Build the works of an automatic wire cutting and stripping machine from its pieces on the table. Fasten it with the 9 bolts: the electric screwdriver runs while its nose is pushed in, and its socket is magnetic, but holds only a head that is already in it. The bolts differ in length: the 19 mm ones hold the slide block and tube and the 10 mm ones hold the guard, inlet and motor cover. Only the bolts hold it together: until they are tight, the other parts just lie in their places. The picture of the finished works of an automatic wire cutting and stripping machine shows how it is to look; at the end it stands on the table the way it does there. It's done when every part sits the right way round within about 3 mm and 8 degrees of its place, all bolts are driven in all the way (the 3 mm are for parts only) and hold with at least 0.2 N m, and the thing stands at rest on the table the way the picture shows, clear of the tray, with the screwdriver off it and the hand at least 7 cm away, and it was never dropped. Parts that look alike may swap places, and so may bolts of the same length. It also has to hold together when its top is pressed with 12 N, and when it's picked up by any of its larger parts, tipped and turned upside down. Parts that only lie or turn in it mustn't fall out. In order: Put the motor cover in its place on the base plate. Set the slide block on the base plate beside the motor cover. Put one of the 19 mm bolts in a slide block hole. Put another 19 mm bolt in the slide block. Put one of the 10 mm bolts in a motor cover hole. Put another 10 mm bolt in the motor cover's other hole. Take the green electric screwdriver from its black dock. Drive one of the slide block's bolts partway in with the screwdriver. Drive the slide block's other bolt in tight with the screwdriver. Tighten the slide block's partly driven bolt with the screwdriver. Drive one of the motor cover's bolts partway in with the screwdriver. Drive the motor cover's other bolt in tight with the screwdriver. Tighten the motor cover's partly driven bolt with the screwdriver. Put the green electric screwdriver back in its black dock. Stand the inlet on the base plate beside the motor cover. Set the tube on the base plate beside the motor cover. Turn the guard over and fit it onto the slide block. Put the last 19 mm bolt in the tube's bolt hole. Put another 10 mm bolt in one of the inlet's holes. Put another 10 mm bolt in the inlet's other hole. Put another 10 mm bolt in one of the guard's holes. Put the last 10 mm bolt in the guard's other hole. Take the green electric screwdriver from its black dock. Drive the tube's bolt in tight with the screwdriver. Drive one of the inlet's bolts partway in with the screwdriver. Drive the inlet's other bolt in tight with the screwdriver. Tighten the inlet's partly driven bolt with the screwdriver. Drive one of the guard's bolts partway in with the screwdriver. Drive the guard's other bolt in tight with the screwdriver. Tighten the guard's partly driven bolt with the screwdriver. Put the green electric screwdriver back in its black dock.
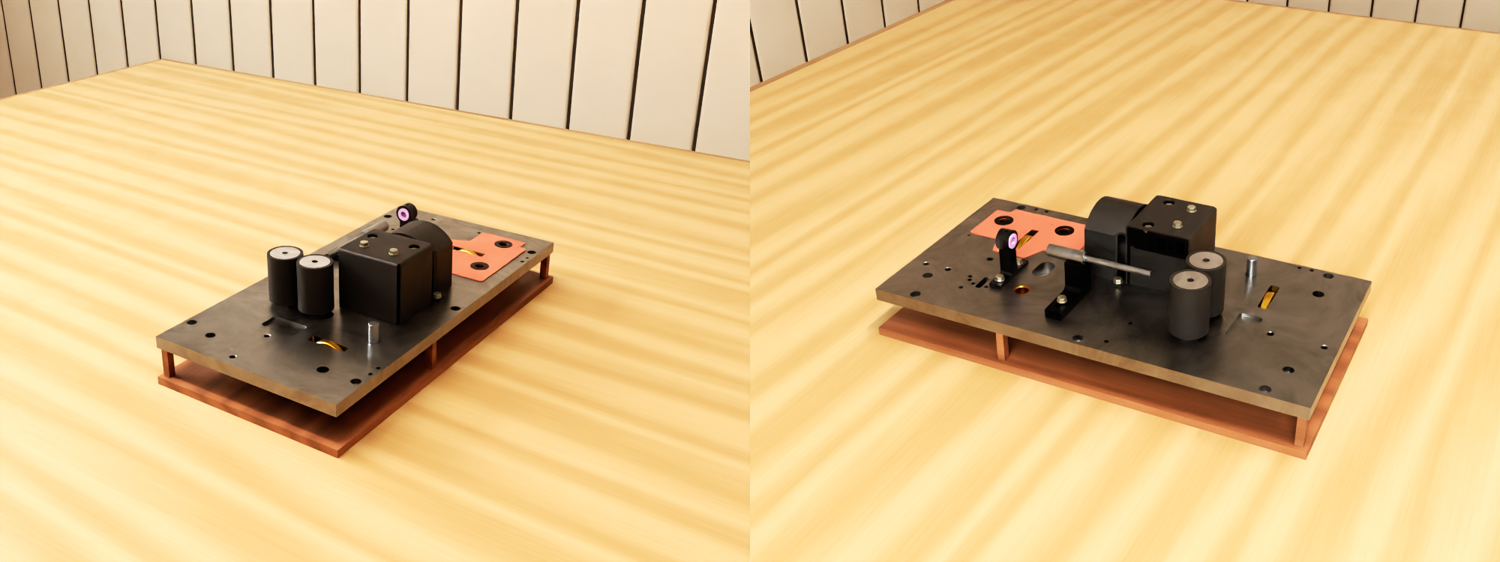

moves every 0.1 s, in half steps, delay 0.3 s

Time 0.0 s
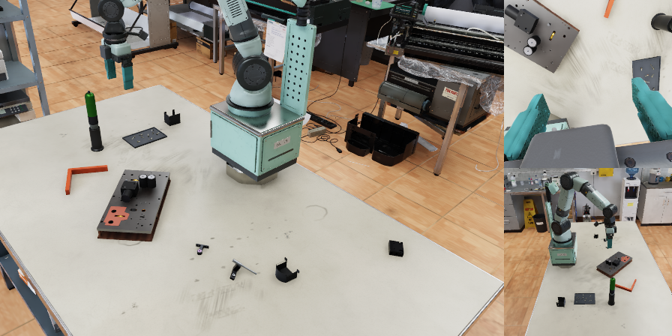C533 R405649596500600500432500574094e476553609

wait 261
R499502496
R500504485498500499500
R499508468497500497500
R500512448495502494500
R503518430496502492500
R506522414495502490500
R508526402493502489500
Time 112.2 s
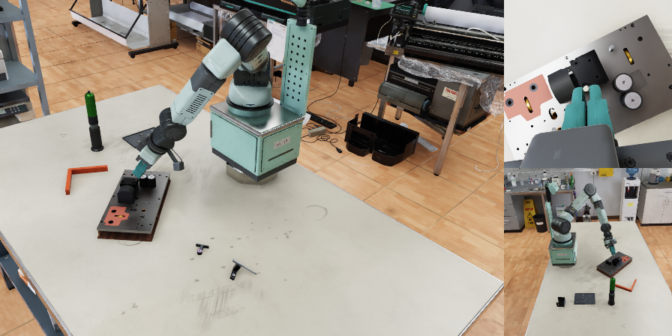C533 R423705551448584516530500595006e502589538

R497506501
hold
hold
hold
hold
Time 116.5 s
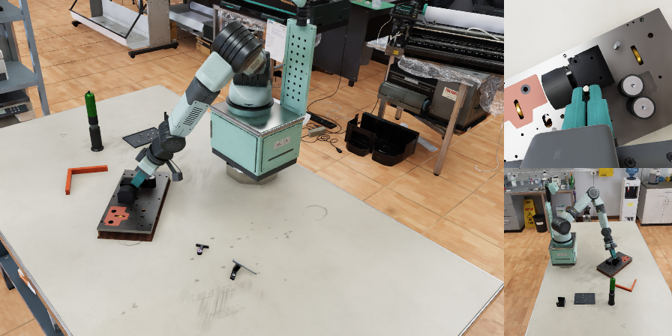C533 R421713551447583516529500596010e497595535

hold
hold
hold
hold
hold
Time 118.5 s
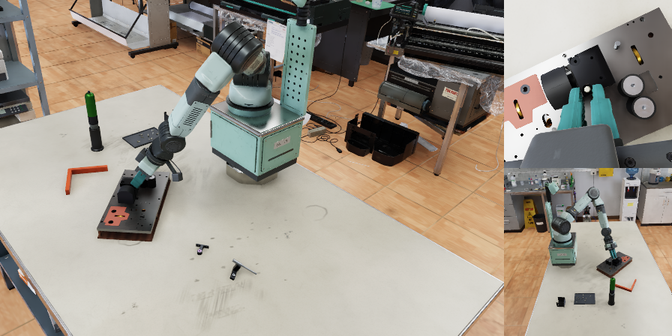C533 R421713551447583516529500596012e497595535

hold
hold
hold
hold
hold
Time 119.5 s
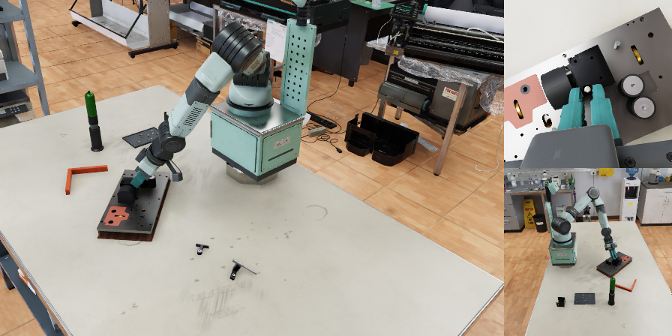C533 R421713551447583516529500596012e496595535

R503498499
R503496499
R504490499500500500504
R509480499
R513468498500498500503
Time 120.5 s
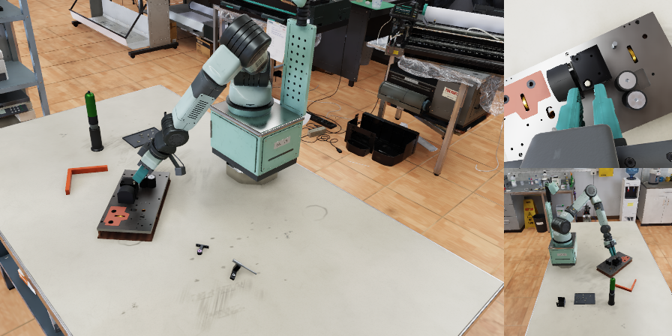C533 R424706551447583516527499596015e503591537

R451488575541468490504
R452494579542466488500
R456498580540466485500
R459498584539468483500
R463498585539468483500
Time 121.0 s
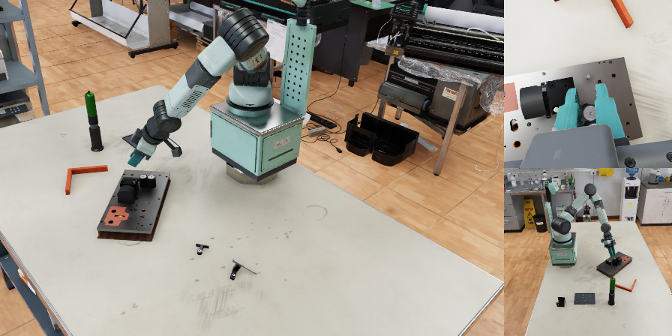C533 R416699564447581526504472596019e499589538

R466500588540466479505
R472504588541468477503
R476506589539470477500
R481506588538470474500
R484508591538470472500
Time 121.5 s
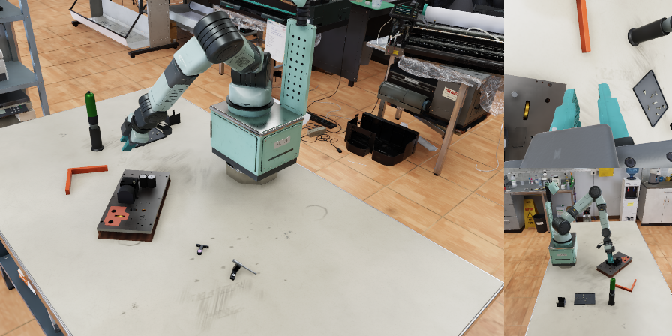C533 R406699587450578539469442576024e483591540

R488510593537472470500
R494514592535472467500
R499516590534472467503
R503518589532474466500
R507518586530476463504
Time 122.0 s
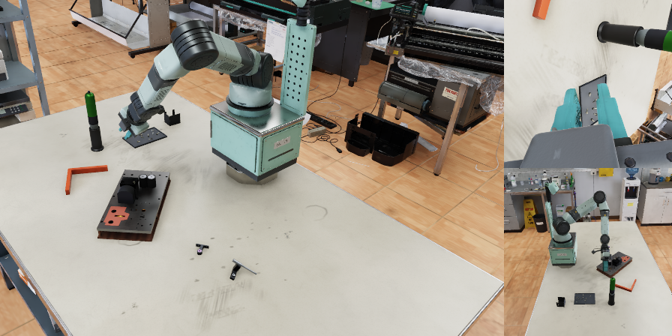C533 R401701611457573552436434540022e468598543

R510520587529476461500
R514520588529474461500
R517522587527476460500
R520524584523478459500
R521528574521480460505
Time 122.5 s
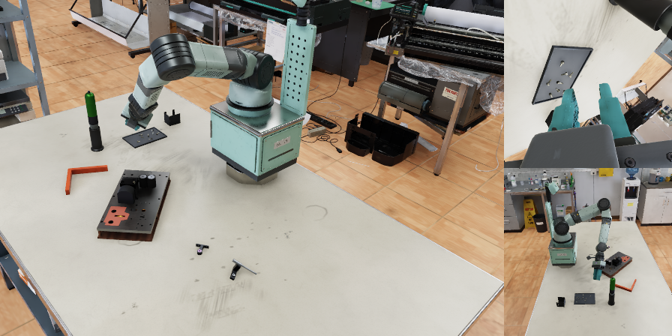C533 R402706635467569564411455503026e453609547

R522534564518482464500
R517540547512488474497
R513544533507492483500
R507544517505496491500
R503536505
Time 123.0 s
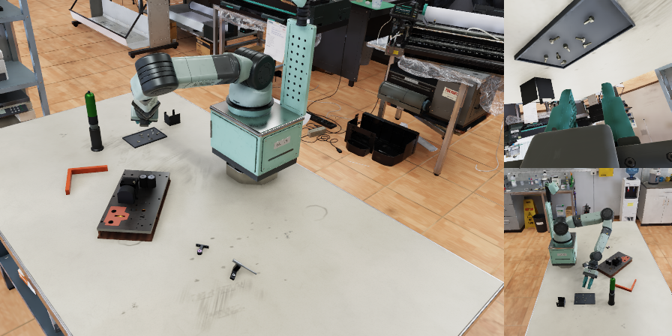C533 R407713656478565572403491478031e442624553

R500528500
R498518499
R500508500
hold
hold
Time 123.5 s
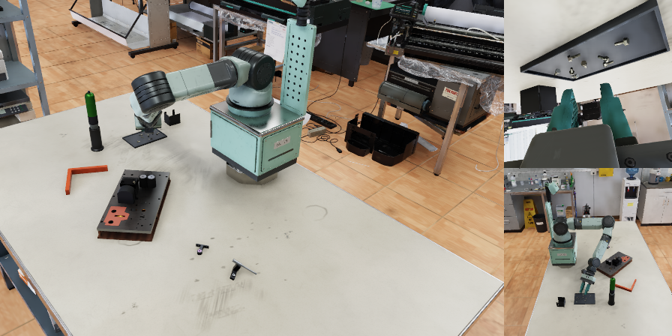C533 R409723661481564574403500474028e439637554

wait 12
R500500500500500500503
R499502502
R499506502500500500491
R499512504
R498516506500498500482
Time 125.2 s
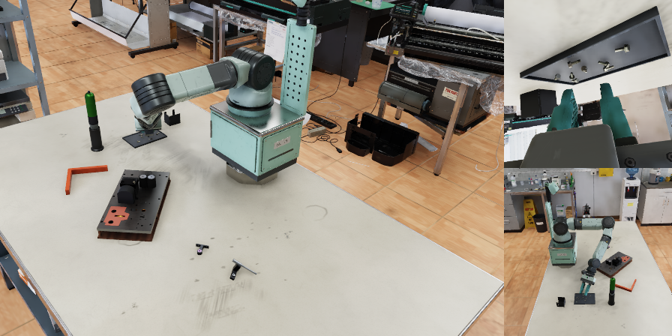C533 R409724661480564574403500474028e439638554

R498518508
R498518508500498500496
R498514506
R499508504
R499504502
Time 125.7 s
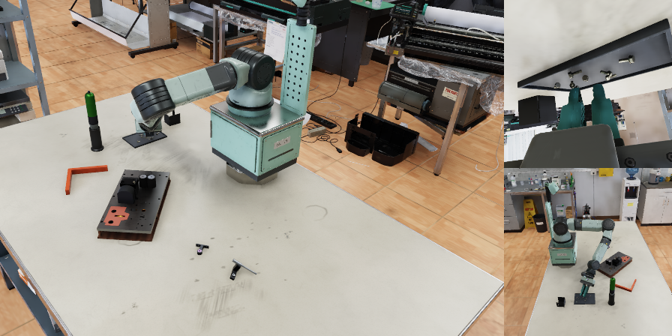C533 R408728662480564574404500474010e439642555

hold
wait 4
R500502500
R500504500
R500506500
R500508500
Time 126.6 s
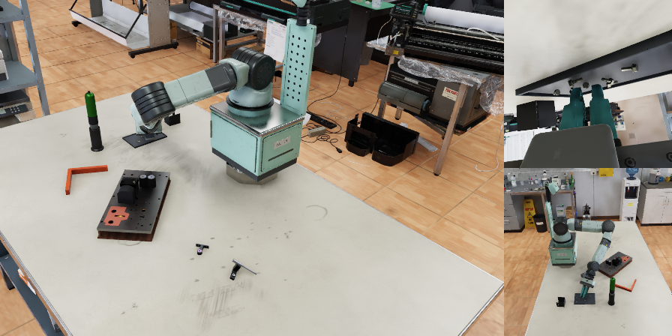C533 R408730663480564574404500473010e438645555

R500508500
R500500500
hold
hold
hold
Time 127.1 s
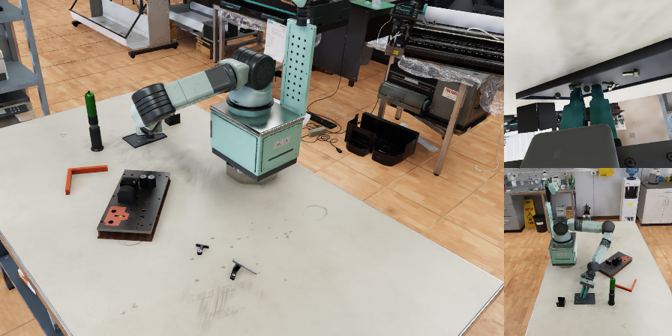C533 R408731663480564574404500473010e438646555

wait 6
R500500500500500500490
hold
hold
hold
hold
hold
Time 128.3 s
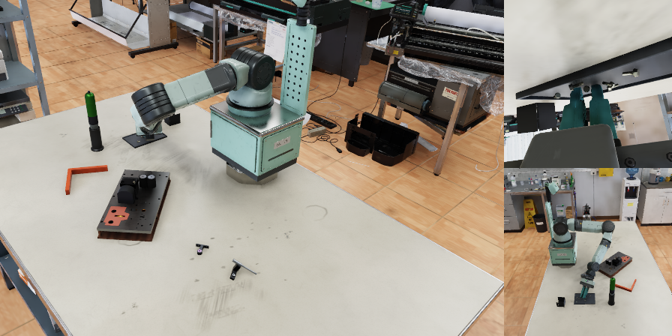C533 R408731663480564574404500473007e438646555

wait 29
R500498500
R500494500
R500482500
R501470498
R496458492499498497500
R491452482495494494500
R481450467492488487500
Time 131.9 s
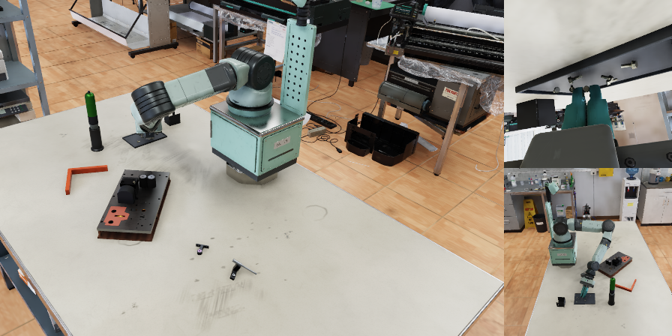C533 R408728663479564574404500473006e438644555

R473454452488480479500
R466460435483474474500
R463466417479468468500
R463472411479466466500
R464472407479464466500
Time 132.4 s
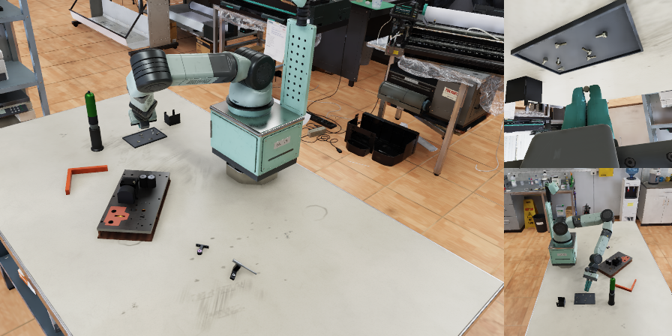C533 R404716654479572567408509462006e438622558

R467472404479462466500
R472472401479462466500
R478476397482462465500
R484480397482462463500
R491484395482462463500
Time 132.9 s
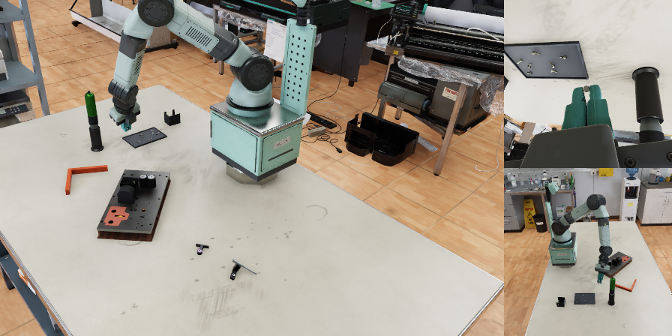C533 R395708630485588546431524432006e438585590

R497488396482462463500
R503492396482462463500
R506492395484462464500
R510494396486462464500
R514496395487462462500
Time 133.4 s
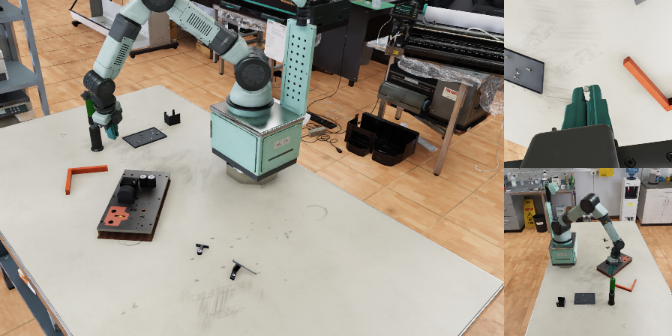C533 R391702603502596530468529410006e436582607

R519500399487464462500
R523500400486464464500
R529500402488464465500
R531500403490464465500
R533506414491468468500
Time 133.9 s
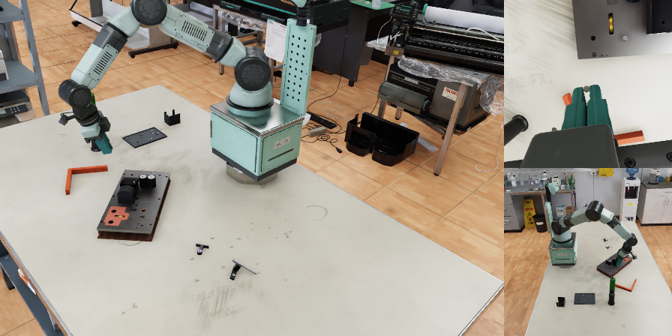C533 R395701575526594522510520403006e429593604

R535512429492472472500
R533520449492478479500
R527528469496486486500
R521530486499494491500
R516528497
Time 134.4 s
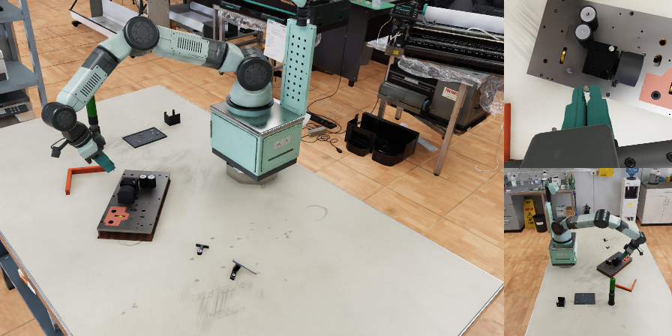C533 R403702553545586525543504410006e424610591

R510520503
R505512506
R501506503
hold
hold
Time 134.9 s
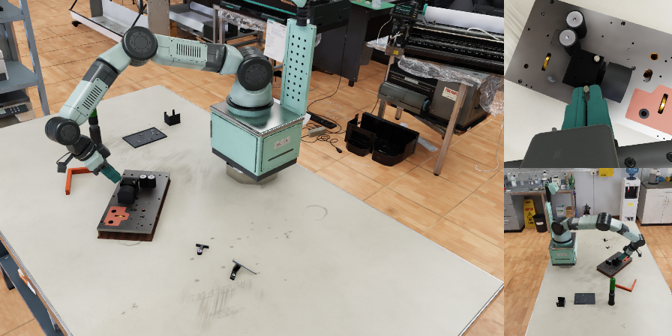C533 R408709550549583526547500412006e423616588

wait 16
R501502503
R503506503
R501506503
R501506503
hold
R500504500
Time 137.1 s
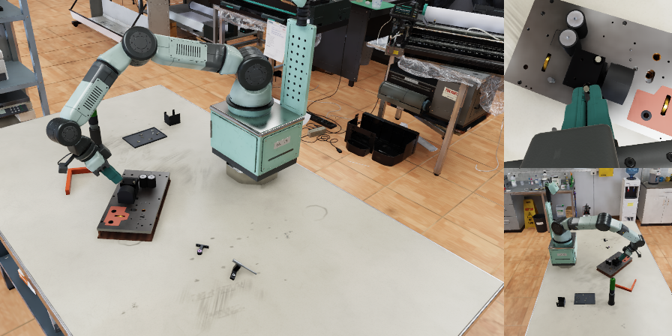C533 R408710551549583526547500412006e423616588

R500504500
R500504500
R500506500
R500500500
hold
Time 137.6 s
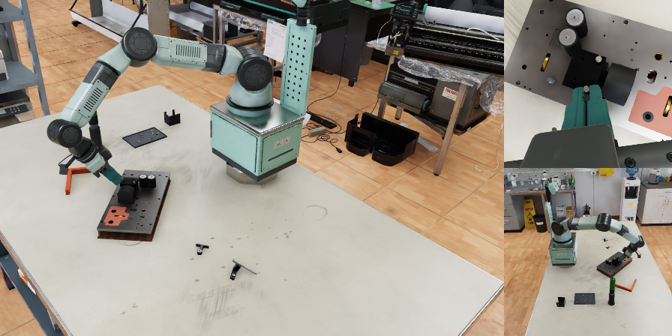C533 R408711551549583526547500412006e423617588

hold
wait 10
R502500501
hold
R500500500
hold
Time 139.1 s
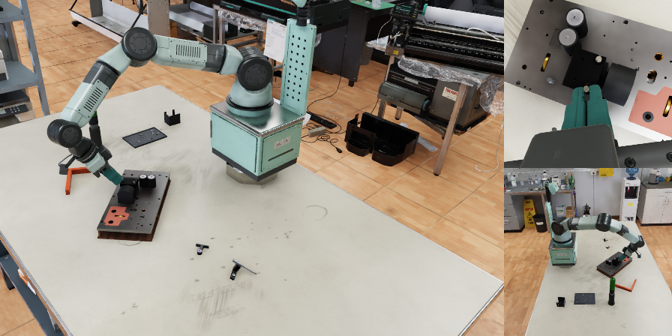C533 R408711551549583526547500412006e423617588

R501502498
hold
hold
hold
hold
hold
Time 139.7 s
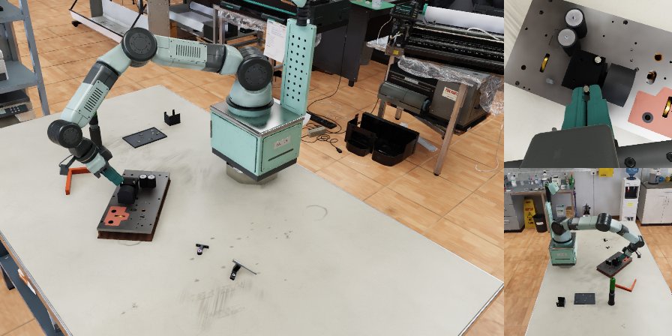C533 R408711551549583526547500412006e423617588

hold
hold
hold
R500502500
R502504501
R502506501
R500506500
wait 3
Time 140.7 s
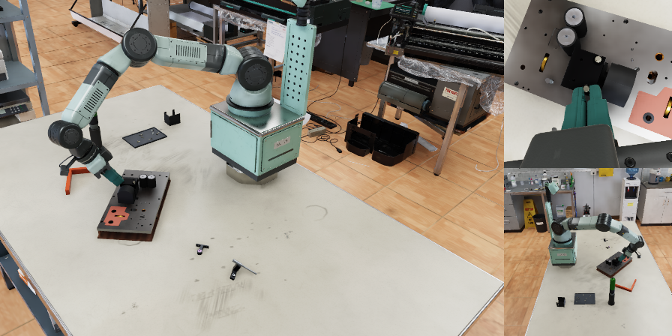C533 R409712551549584526547500412006e422617588

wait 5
R500500500500498500514
R500500500500498500506
R500500500500500500500
hold
hold
hold
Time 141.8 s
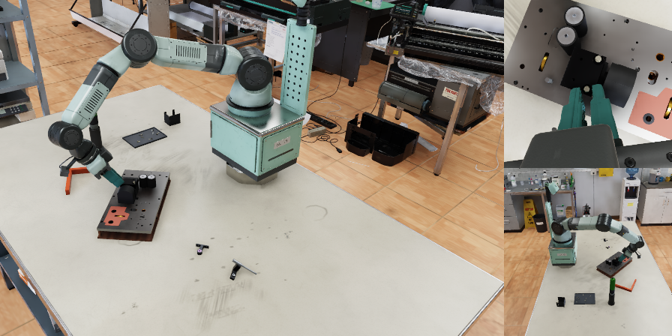C533 R409712551548583526547500412012e422618588

hold
hold
hold
hold
hold
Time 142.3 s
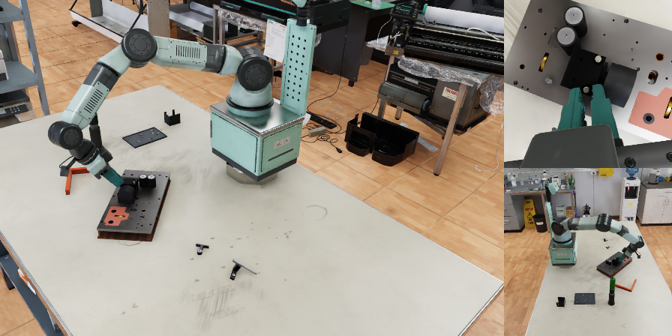C533 R409712551549583526547500412012e422618588

hold
hold
hold
hold
hold
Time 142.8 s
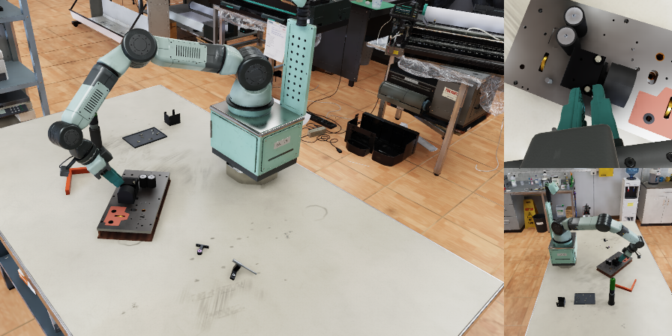C533 R409712551549583526547500412012e422618588

hold
hold
hold
hold
hold
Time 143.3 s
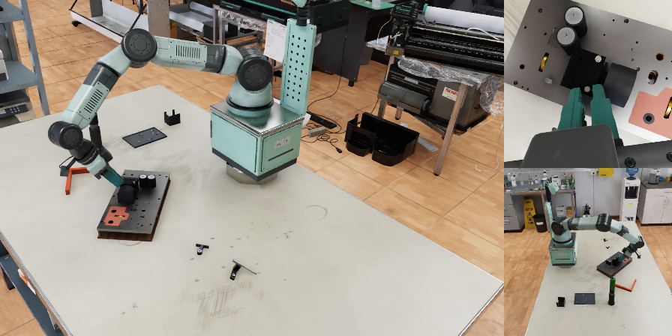C533 R409712551549583526547500412012e422618588

hold
hold
hold
hold
hold
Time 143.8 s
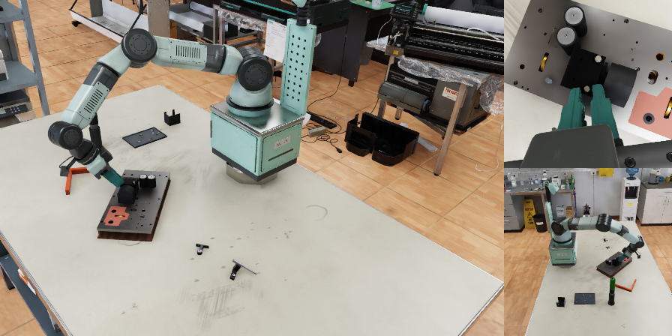C533 R409712551549583526547500412012e422618588

hold
hold
hold
hold
hold
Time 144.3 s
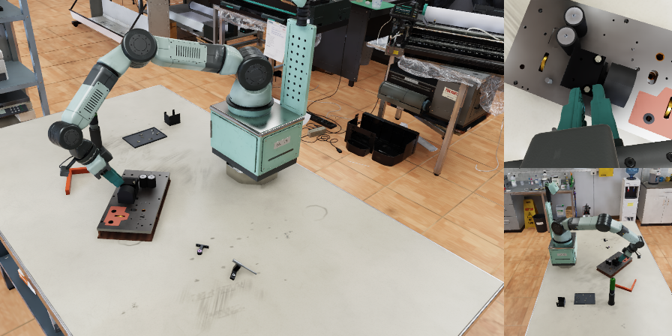C533 R409712551549583526547500412012e422618588

hold
hold
hold
hold
hold
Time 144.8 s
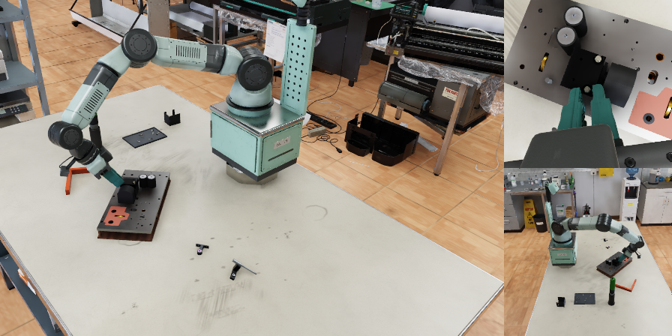C533 R409712551549583526547500412012e422618588

hold
hold
hold
hold
hold
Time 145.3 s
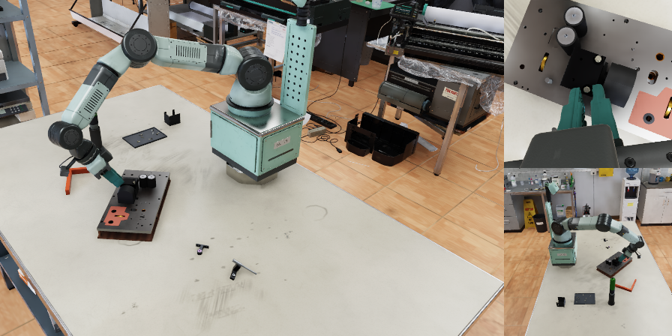C533 R409712551549583526547500412012e422618588

hold
hold
hold
hold
hold
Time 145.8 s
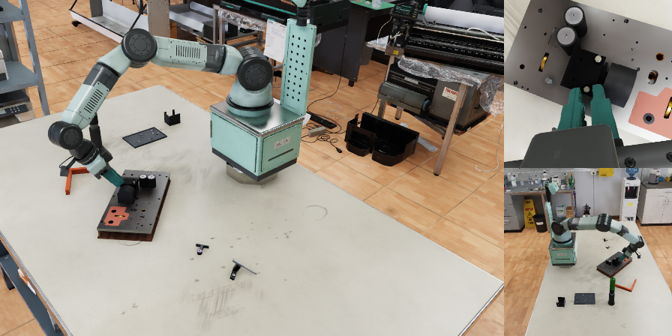C533 R409712551549583526547500412012e422618588

hold
hold
hold
hold
hold
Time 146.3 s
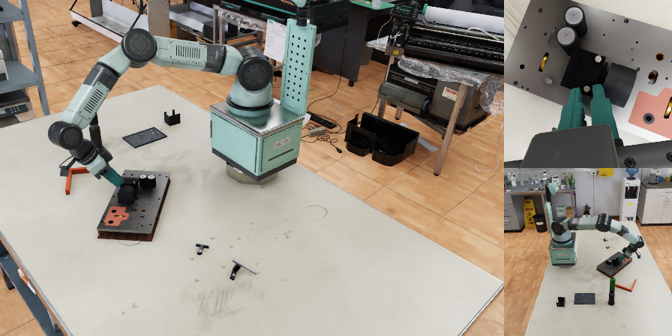C533 R409712551549583526547500412012e422618588

hold
hold
hold
hold
R498496499
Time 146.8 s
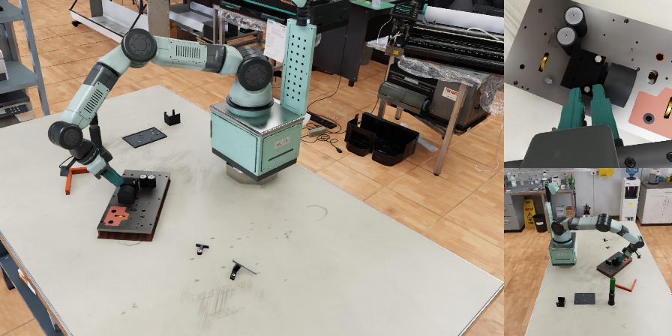C533 R409712551549583526547500412012e422618588

R496492499500500500504
R491480495
R487470494
R480460498501504503500
R475458507505512506500
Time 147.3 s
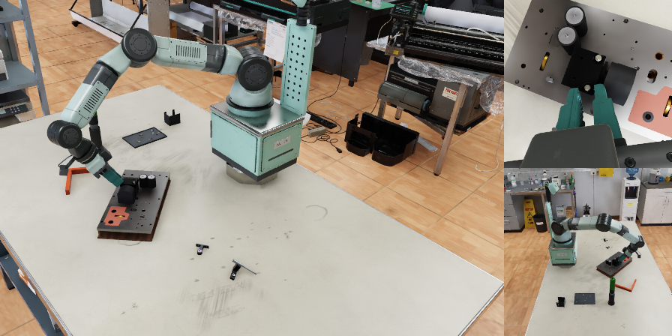C533 R408711551549583526547500412016e423617588

R473462525510522509500
R470470541515530513505
R472482556518538516500
R473490565519546519503
R476494570521548519500
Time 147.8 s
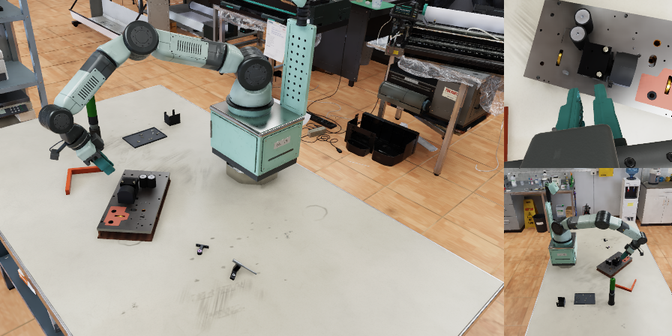C533 R403702552547585525539505408016e424612590

R477496572521548519500
R479498573521550521500
R482498576521550519500
R485500575521548519500
R485502575521548519500
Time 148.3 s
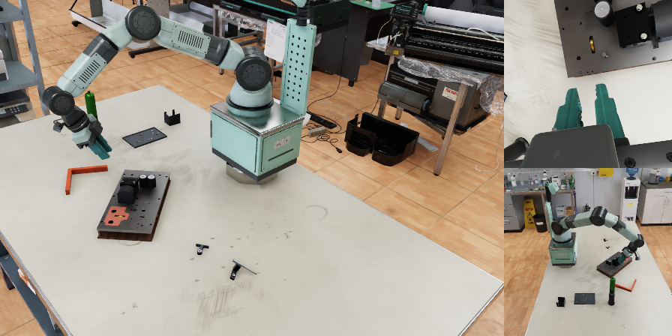C533 R395699572542588522492527404019e425603598

R490502572521550519500
R492502573522550517503
R494506573522548517500
R496508574521548519500
R499510575521550519500
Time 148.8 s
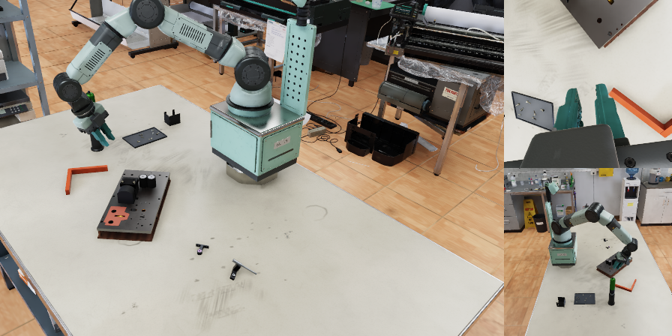C533 R392699592536591521445539426019e428595606

R501512576520550517500
R504514575520550517500
R506514573521550519503
R509516572521550519500
R510518568520550517504
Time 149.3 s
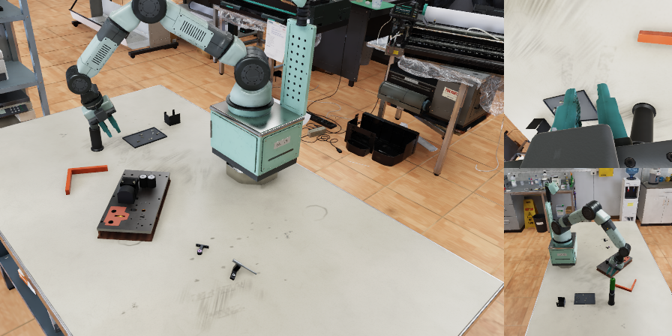C533 R391702612532592523414538467022e430591610

R514520569520550517500
R516520568520548517500
R519522567520548517500
R519524567522548517500
R520526563520546517500
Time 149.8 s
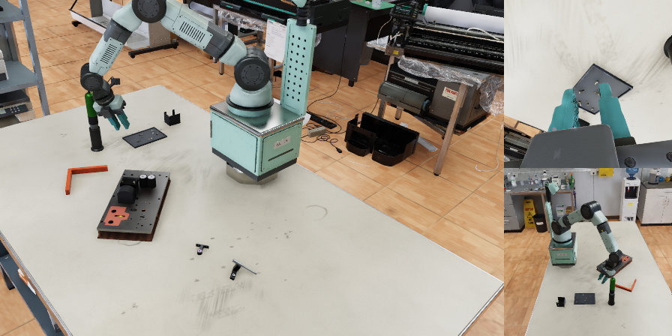C533 R394707631528592527405524518026e430590612

R522530557519542514505
R518536543513532511500
R512542529510522507500
R508544515505512504497
R501540504501504503500
